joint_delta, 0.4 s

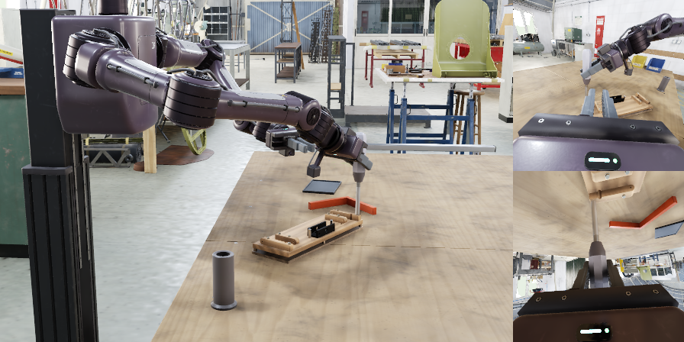R joints 75 36 -89 89 -24 -8 81, 653 13 927, 54 64 -54, -76 65 0, 29. L joints 79 69 -122 113 28 13 -111, 519 115 944, 58 -81 -10, -81 -59 0, 13. Torso joints 689. Base. Camera 556 -1563 1265, -10 97 -22, 99 10 0

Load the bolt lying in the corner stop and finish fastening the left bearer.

R492504498503508499494471 L500499500499500500500500 B500500500
